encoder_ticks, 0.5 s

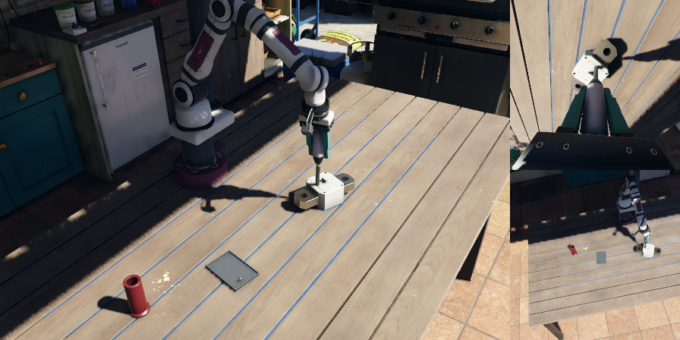R joints -3 26 101 -2 66 -125, 390 75 169, -4 23 -97, -98 -18 0, 32. Camera 943 -900 860, -52 65 -56, 80 60 -4
2015,2340,3195,2026,2798,631,32

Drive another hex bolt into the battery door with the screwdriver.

2015,2342,3205,2034,2780,635,0
